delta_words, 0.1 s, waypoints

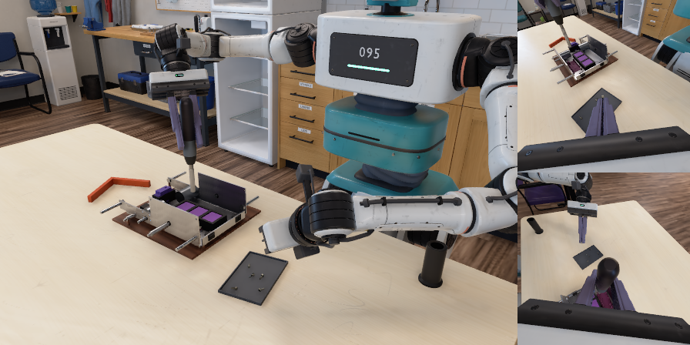R -155 326 868, 20 77 -61, -95 0 -32, 30. L 25 480 700, -29 66 69, 92 0 39, 2. Base. Camera 577, 0 42 91, 100 1 0

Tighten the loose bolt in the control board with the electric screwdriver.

R right 10 down 53 near 6 tipaway 0 close 30 L down 1 close 1 B500500500
